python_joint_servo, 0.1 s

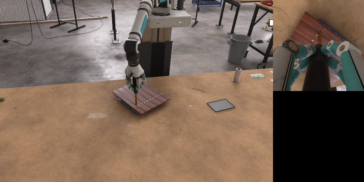R joints 25 72 47 3 65 140, 706 -290 187, -4 7 -100, -97 -23 2, 27, tips 0 -21 146, 20 -7 147, 12 17 146, -12 18 146, -21 -6 146. Torso joints 822. Base. Camera 1742 -428 864, -82 11 -56, 14 99 0
arm.servo_j([0.439, 1.260, 0.812, 0.048, 1.135, 2.443])
arm.gripper.move(0.027)
arm.move_thumb(0.000, -0.021, 0.146)
arm.move_index(0.020, -0.007, 0.147)
arm.move_middle(0.012, 0.017, 0.146)
arm.move_ring(-0.012, 0.018, 0.146)
arm.move_little(-0.021, -0.006, 0.146)
torso.move(0.822)
base.move(0.000, 0.000, 0.000)

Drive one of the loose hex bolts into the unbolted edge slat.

arm.servo_j([0.440, 1.266, 0.808, 0.048, 1.132, 2.443])
arm.gripper.move(0.012)
arm.move_thumb(-0.001, 0.000, 0.134)
arm.move_index(-0.010, 0.004, 0.126)
arm.move_middle(-0.008, -0.009, 0.123)
arm.move_ring(0.007, -0.013, 0.119)
arm.move_little(0.011, 0.007, 0.120)
base.move(0.000, 0.000, -0.001)
